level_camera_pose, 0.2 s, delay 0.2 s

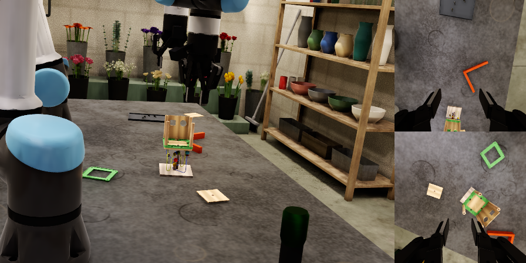R 21 217 1154, -1 100 -4, -69 2 72, 42. L -62 188 1494, 0 100 0, 96 0 28, 69. Camera 439, 3 26 97, 100 -10 0
R505554538499600496431502572042 L484547623500600500596500528069

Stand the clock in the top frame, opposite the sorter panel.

R512565524497600502405497530055 L485547623500600501596500528069
